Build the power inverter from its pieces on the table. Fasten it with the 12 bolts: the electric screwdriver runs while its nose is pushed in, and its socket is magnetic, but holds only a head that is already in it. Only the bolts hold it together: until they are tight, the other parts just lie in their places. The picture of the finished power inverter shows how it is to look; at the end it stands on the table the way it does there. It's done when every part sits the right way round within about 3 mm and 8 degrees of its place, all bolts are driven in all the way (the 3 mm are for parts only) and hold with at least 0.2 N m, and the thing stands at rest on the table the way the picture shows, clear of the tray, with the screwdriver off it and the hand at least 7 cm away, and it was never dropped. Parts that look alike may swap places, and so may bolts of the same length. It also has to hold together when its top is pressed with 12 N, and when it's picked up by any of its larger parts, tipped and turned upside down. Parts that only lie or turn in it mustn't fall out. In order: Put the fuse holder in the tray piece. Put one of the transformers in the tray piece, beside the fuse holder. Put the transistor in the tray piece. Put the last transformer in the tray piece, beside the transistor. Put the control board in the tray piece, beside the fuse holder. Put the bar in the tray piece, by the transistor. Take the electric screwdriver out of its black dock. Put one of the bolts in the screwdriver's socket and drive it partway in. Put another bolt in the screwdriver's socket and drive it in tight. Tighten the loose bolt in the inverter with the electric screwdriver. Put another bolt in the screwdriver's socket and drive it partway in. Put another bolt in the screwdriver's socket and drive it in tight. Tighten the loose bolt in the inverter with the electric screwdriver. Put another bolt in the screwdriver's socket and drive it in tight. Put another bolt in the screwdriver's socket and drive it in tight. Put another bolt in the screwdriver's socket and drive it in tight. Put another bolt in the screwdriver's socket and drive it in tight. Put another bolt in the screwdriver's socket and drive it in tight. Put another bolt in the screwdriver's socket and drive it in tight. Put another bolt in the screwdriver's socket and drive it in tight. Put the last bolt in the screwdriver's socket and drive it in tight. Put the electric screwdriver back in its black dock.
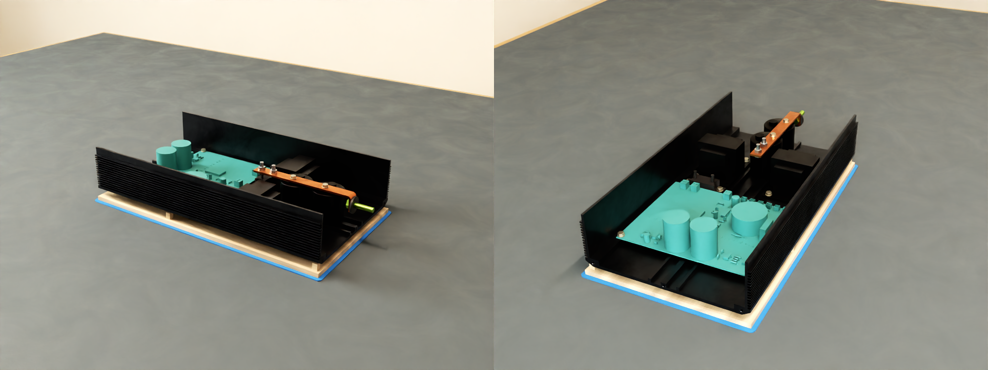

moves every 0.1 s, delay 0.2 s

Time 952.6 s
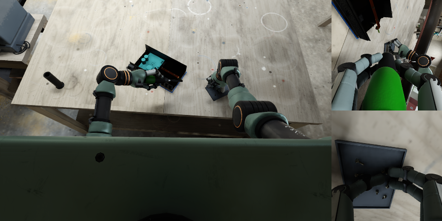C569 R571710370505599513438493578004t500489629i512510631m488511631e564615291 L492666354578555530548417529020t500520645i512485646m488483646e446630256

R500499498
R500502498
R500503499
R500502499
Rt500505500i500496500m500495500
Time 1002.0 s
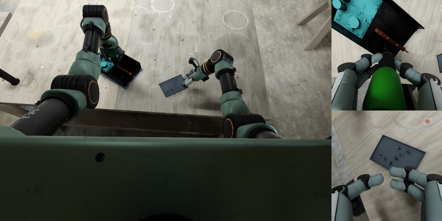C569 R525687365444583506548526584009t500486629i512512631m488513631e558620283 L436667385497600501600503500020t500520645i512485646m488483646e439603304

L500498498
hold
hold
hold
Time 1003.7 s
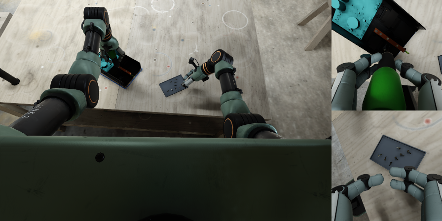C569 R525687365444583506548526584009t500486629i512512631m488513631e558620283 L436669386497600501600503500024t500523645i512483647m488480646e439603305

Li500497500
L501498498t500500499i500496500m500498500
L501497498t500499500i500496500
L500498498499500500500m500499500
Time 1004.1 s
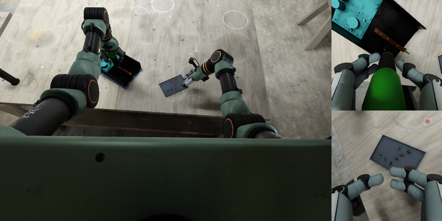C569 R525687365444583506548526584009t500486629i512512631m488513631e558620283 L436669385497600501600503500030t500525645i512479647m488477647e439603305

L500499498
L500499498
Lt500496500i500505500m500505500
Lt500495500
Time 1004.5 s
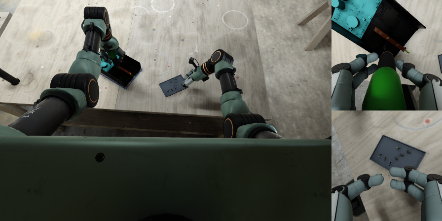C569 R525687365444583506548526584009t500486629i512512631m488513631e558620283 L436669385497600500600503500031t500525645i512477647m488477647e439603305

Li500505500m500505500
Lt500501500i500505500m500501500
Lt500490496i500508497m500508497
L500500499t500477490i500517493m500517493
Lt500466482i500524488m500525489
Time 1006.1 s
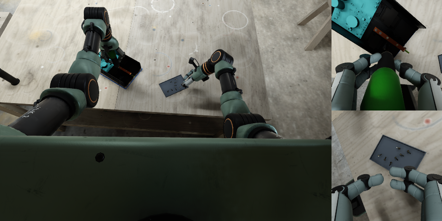C569 R525687365444583506548526584009t500486629i512512631m488513631e558620283 L436669385498600500600502500020t500520644i512483646m488482646e439603305

hold
hold
hold
hold
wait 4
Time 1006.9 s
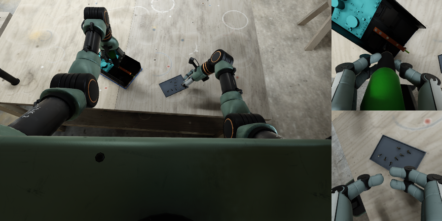C569 R525687365444583506548526584009t500486629i512512631m488513631e558620283 L436669385498600500600502500020t500520644i512483646m488482646e439603305

hold
L500499498
hold
hold
Li500524489
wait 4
L500501499
L500503499
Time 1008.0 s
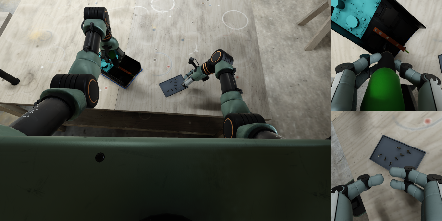C569 R525687365444583506548526584009t500486629i512512631m488513631e558620283 L436669385498600500600502500020t500520644i512483646m488482646e439603305

L500504498
hold
L500504498500501500500
hold
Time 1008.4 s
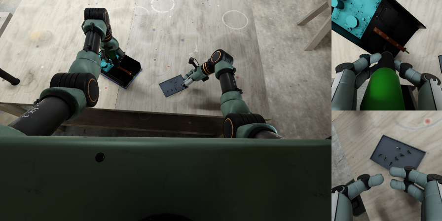C569 R525687365444583506548526584009t500486629i512512631m488513631e558620284 L436670385498600500600502500020t500520644i512483646m488482646e439602306

L499504498
hold
L500504497
hold
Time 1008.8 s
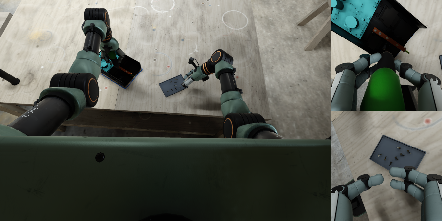C569 R525687365444583506548526584009t500486629i512512631m488513631e558620284 L436670386498600500600502499020t500519644i512483646m488482646e439602306

L500504498
L499505498500501500500
hold
hold
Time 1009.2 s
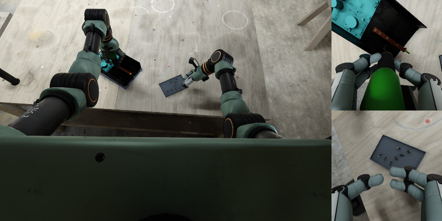C569 R525687365444583506548526584009t500486629i512512631m488513631e558620284 L436671386498600501600502498020t500519644i512483646m488482646e439602306

hold
L500505498
hold
hold
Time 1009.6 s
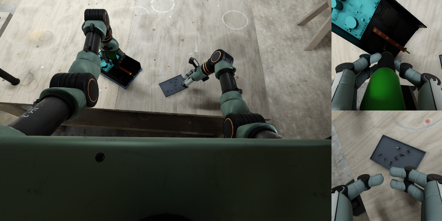C569 R525687365444583506548526584009t500486629i512512631m488513631e558620284 L436671386498600501600502498020t500519644i512483646m488482646e439602306

L500505497500501501500
hold
hold
L499505498
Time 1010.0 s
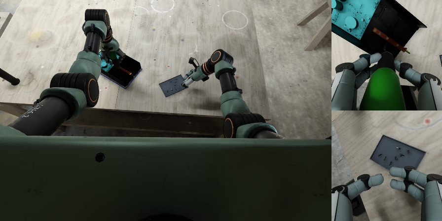C569 R525687365444583506548526584009t500486629i512512631m488513631e558620284 L436671386497600501600503497020t500519644i512483646m488482646e439603306

hold
L499505497499501500500
hold
hold
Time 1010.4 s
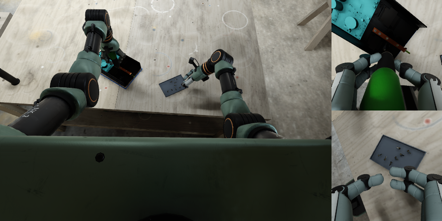C569 R525687365444583506548526584009t500486629i512512631m488513631e558620284 L436671386497600500600503497020t500519644i512483646m488482646e439602306

hold
L499505497
hold
hold
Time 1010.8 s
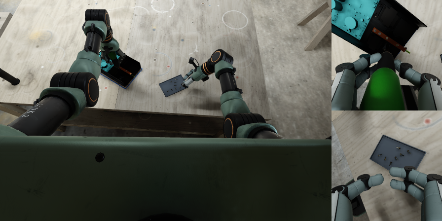C569 R525687365444583506548526584009t500486629i512512631m488513631e558620284 L436671386497600500600503496020t500519644i512483646m488482646e439602306

hold
hold
hold
hold
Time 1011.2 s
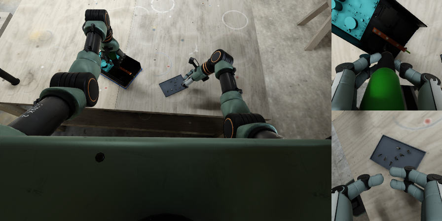C569 R525687365444583506548526584009t500486629i512512631m488513631e558620284 L436671386497600500600503496020t500519644i512483646m488482646e439602306

hold
L500505497500501500500
hold
hold
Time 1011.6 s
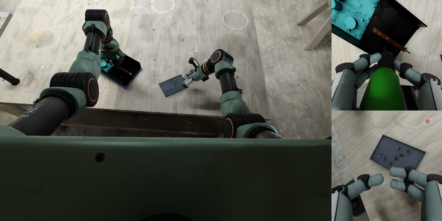C569 R525687365444583506548526584009t500486629i512512631m488513631e558620284 L436671386498600501600503496020t500519644i512483646m488482646e439602306

L499505498
L500500499500500500500
Lt500469484
hold
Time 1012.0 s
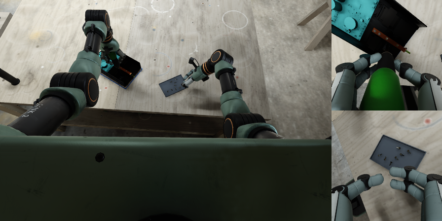C569 R525687365444583506548526584009t500486629i512512631m488513631e558620284 L436671386498600501600503496020t500519644i512483646m488482646e439602306

hold
L500501498
hold
hold
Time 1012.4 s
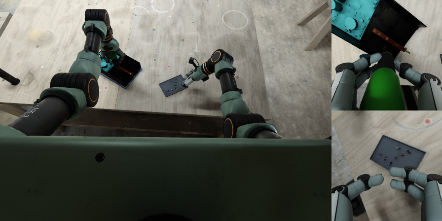C569 R525687365444583506548526584009t500486629i512512631m488513631e558620284 L436671386498600501600502496020t500519644i512483646m488482646e439602305

L499501499
L500500499
L500497499
L500493499
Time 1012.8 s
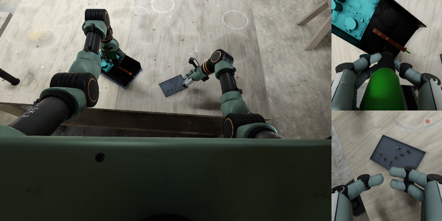C569 R525687365444583506548526584009t500486629i512512631m488513631e558620283 L436671386498600500600502496020t500519644i512483646m488482646e439602306

L499489498
L498484496
L496487491m500526489
L495492488
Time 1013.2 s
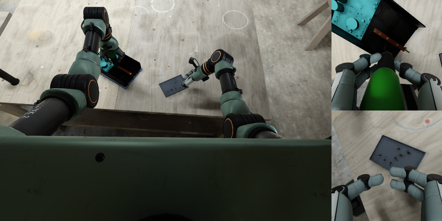C569 R525688365444583506548526584009t500486629i512512631m488513631e559620282 L436667385498600501600502496020t500519644i512483646m488481646e439604303

L495497490
L496502494
L497504496
L499502498
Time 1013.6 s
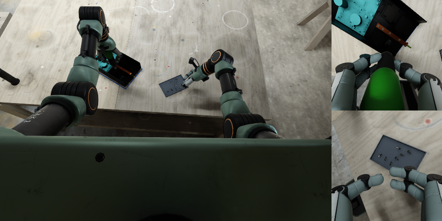C569 R525687365444583506548526584009t500486629i512512631m488513631e559620283 L434667381498600501600502496020t500519644i512483646m488481646e438607301

hold
hold
hold
hold
hold
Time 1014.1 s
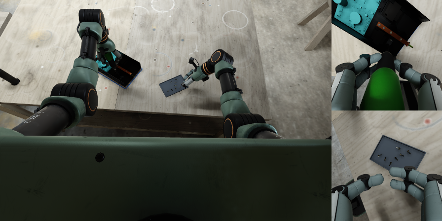C569 R525687365444583506548526584009t500486629i512512631m488513631e559620283 L433668381498600501600502496020t500519644i512483646m488481646e438607300

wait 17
L500497497
hold
hold
hold
hold
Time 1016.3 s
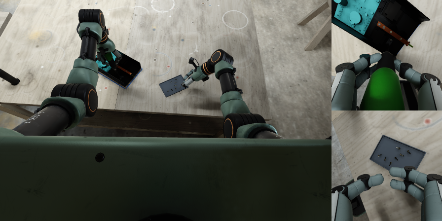C569 R525687365444583506548526584009t500486629i512512631m488513631e559620283 L433668381498600501600502496020t500519644i512483646m488481646e437608300

hold
hold
L501498498
hold
hold
hold
Lm500526488
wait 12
L500498499
L500501499
L500503499
L501503498500501500500
L501503498
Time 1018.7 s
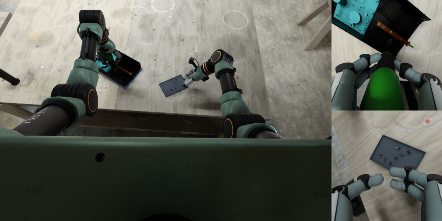C569 R525687365444583506548526584009t500486629i512512631m488513631e558620283 L433669381498600501600502496020t500519644i512483646m488481646e438608300

L500504498
L500502498
L500502497
L500503497
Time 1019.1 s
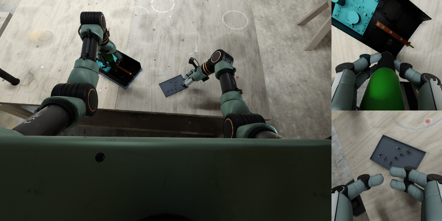C569 R525687365444583506548526584009t500486629i512512631m488513631e558620283 L433670381498600501600502495020t500519644i512483646m488481646e437608300

hold
L500503497500501500500
L500504497
hold
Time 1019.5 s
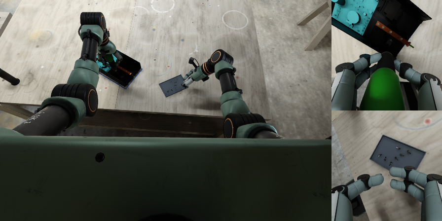C569 R525687365444583506548526584009t500486629i512512631m488513631e558620283 L433670381498600501600503494020t500519644i512483646m488481646e437608300

hold
hold
L500504498
hold
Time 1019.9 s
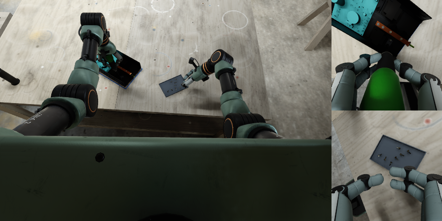C569 R525687365444583506548526584009t500486629i512512631m488513631e558620284 L433671381497600501600503494020t500519644i512483646m488481646e437608300

L500503497500501500500
L500503497
hold
L500504498
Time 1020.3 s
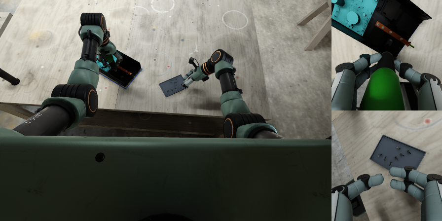C569 R525687365444583506548526584009t500486629i512512631m488513631e558620284 L433671381497600501600503493020t500519644i512483646m488481646e437608300

hold
hold
L500504497
L500504497499501500500
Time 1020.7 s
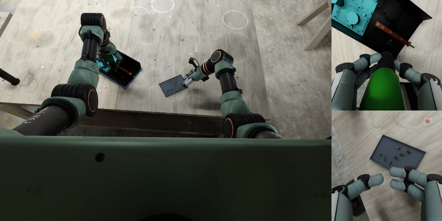C569 R525687365444583506548526584009t500486629i512512631m488513631e558620284 L433671381497600501600503493020t500519644i512483646m488481646e437608300

hold
hold
hold
hold
